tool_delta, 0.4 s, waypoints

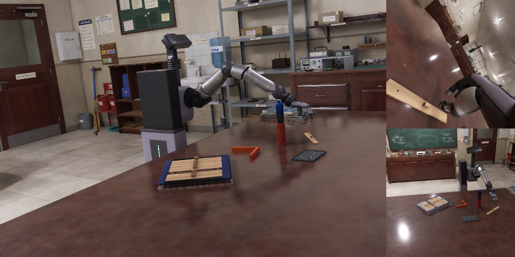R 521 437 1994, 16 96 -24, 90 -24 -35, 8, tips 13 25 104, 13 53 105, 5 37 61, -9 33 56. Base. Camera 526, -2 20 98, 99 11 0

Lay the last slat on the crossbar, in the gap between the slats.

R490509521515484467501t500500500i500501500m500500501r500500500 B500500500
